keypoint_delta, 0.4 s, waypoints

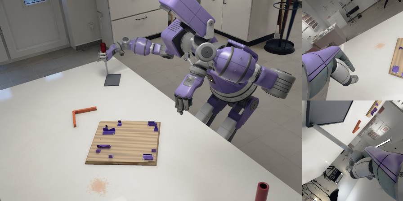R -403 833 1826, -100 2 -4, 4 15 -99, 0, tips 35 64 102, 21 41 64, 5 40 64, -10 38 58. L 85 664 947, 0 100 0, 68 0 73, 5, tips 15 -32 124, 15 -62 125, 7 -44 74, -10 -41 66. Base. Camera 983, -3 55 84, 100 6 0

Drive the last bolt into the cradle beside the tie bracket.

R501505497500501499500501499t500500500i500507495m501507496r500501497 L500500500t500501500m500500500r500500500 B500500500
